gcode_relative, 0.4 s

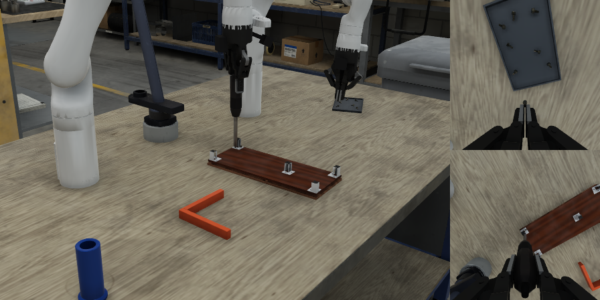R 240 43 198, 0 0 -100, 87 -49 0, 28. L 286 528 66, -1 -14 -99, 99 15 -3, 2. Camera 1074 -1027 571, -58 72 -38, 77 63 1

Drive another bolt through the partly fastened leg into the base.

T1 G91 G1 X0.0 Y-0.1 Z0.0 A0.0 B0.0 C0.0 S0.0
T2 G91 G1 X7.6 Y-74.0 Z10.0 A-7.0 B-7.0 C-29.8 S0.0
